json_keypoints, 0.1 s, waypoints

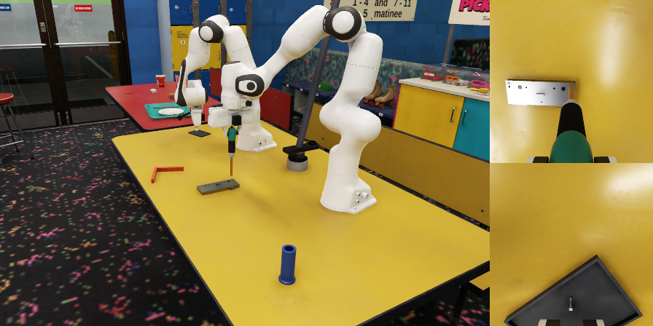R 238 -690 40, 0 0 -100, -28 -96 0, 17. L 349 1 227, 1 0 -100, -100 -1 -1, 34. Camera 1016 1326 711, -45 -81 -39, -88 48 1
{"right": {"points": [237.5, -690.3, 160.0, 242.8, -672.3, 40.1, 232.6, -707.7, 40.0]}, "left": {"points": [347.4, 1.5, 347.2, 321.7, 0.9, 226.9, 376.0, 1.5, 227.6]}}

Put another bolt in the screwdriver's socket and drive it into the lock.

{"right": {"points": [237.5, -690.6, 161.0, 242.9, -672.6, 41.1, 232.7, -708.0, 41.0]}, "left": {"points": [346.8, 3.9, 345.7, 338.1, 3.4, 225.6, 358.4, 3.7, 225.9]}}
